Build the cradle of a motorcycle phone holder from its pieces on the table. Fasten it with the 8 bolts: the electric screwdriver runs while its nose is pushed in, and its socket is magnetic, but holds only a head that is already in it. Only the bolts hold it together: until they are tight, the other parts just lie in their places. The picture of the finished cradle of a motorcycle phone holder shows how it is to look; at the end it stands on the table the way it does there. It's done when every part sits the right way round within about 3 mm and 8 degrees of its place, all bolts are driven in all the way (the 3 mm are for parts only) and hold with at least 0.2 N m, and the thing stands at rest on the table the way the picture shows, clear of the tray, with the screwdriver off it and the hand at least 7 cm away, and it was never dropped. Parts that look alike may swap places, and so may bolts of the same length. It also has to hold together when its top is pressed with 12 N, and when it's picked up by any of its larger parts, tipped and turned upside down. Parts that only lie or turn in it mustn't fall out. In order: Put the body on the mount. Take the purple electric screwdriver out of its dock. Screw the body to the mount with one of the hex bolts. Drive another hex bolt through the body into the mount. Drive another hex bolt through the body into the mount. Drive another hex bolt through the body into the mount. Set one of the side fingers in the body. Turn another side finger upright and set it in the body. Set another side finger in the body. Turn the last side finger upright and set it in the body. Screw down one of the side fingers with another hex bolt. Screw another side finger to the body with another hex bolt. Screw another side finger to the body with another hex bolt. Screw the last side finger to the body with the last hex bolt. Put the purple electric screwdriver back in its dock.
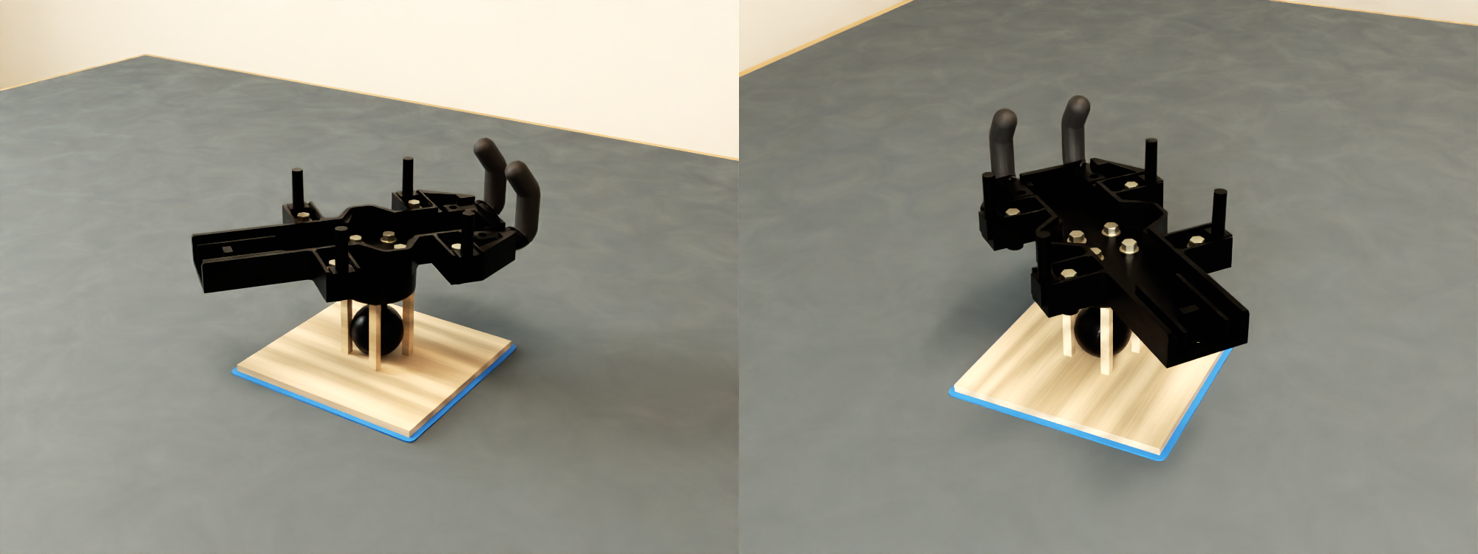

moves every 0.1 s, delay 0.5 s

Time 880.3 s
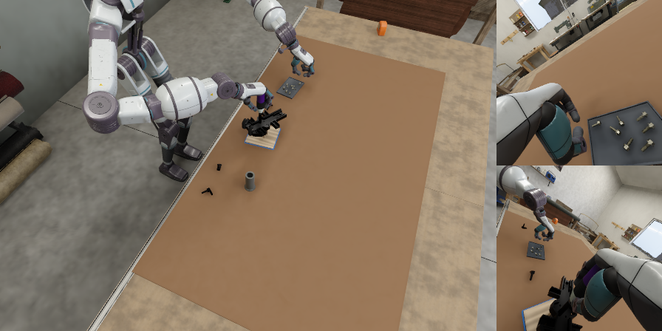C553 R511766537524597508589475539025t521537652i533582654m509583653e375710470 L572806637499600499405500530002t524458633i527426635m509446592e488736744

R500505500 L498511497497500501500
R500505500 L499510499
L499508500
L499505500
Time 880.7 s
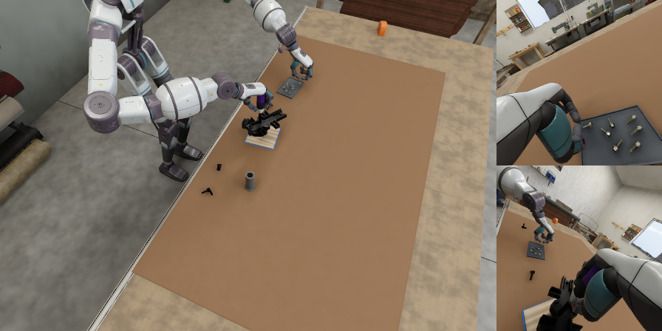C553 R511766537524597508589475539025t521537652i533582654m509583653e375710470 L570809633494599488405499532000t525455632i528428634m509446589e487737745

R500505500 L498503501
L497503501i500499501
R500505500 L498503501
R500505500 L499503501
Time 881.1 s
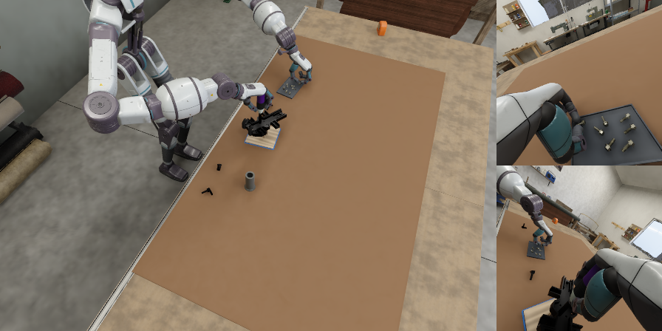C553 R512767537524597508589475539025t521537652i533582654m509583653e375710470 L568814631493598483406498533000t524456633i527427635m509446593e485739744

L499503500
Rt509523493m500488496
R500505498
hold
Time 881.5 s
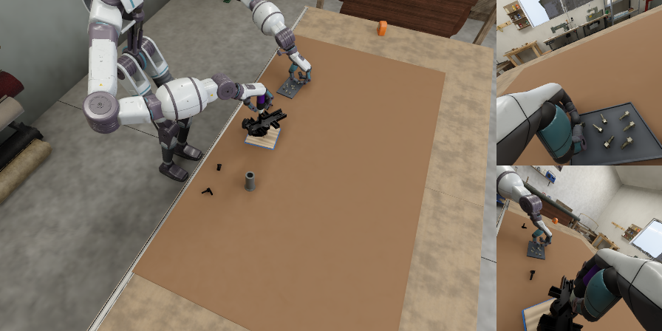C553 R511767537524597508589475539025t521537652i533582654m509583653e375710470 L568814631493598483406499533000t524456633i527428635m509446593e485740745

Li499499501
R500505500
hold
Lt500498500i500502500
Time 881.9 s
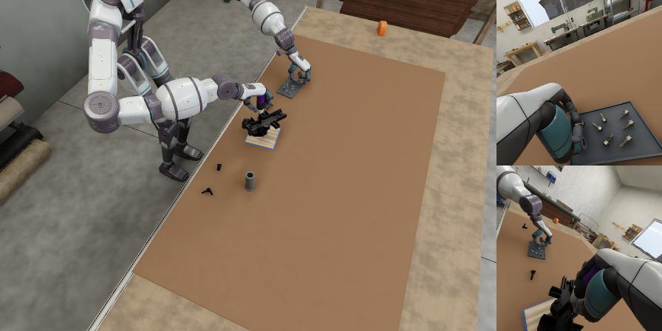C553 R511767537524597508589475539025t519537652i533581654m509583653e375710470 L567814632493598483406499533000t524456633i527427635m509446593e485740745

Rt506523493 L500502500t500498499i500502499m500500499
Lt500495498i501505498m500500496
Lt501492496i502508496
Lt501492497m500500496
Rt506523493 Lt500496499i500504499m500500496
